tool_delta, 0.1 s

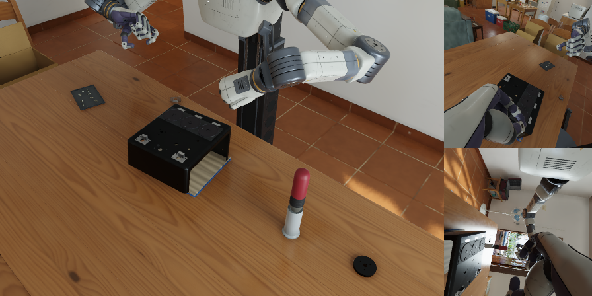R -249 539 1075, 20 49 -85, 97 -19 12, 22, tips 17 21 106, 17 72 107, 6 43 74, -10 40 66, -21 39 59. L 33 540 831, 3 69 72, 97 -18 14, 0, tips 16 -41 123, 17 -51 124, 6 -45 63, -10 -43 56, -22 -42 51. Base. Camera 1611, 0 66 75, 100 0 0

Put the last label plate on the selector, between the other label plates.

R500500501500500500501t499501500i500500500m500500499r500500499l500500500 L499500500t500494498i501505498m500500500r500500499l500500500 B500467500
